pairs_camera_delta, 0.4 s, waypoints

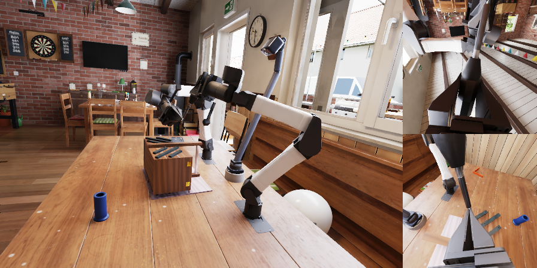R -89 -69 928, 43 67 -61, -71 -16 -68, 1. L -28 -170 886, -58 -38 72, -73 -16 -67, 34. Camera 483, 7 -97 -24

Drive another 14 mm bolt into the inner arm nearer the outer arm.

R: position x=-1 y=+2 z=+0 rotation rx=+0.6 ry=+0.2 rz=+0.6 grip=+13 | L: position x=+0 y=+0 z=+0 rotation rx=+0.0 ry=+0.0 rz=+0.1 grip=-11
